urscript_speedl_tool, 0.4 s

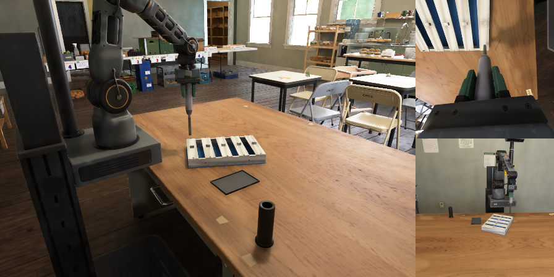R -85 256 1122, 0 100 0, -96 0 -27, 30. Base. Camera 514, -1 38 93, 100 2 0

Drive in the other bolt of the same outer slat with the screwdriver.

speedl(in_tool([-0.044, -0.011, 0.046, 0.00, 0.00, 0.00]), a=5)
rq_move(252)
set_base([0.000, 0.000, 0.000])
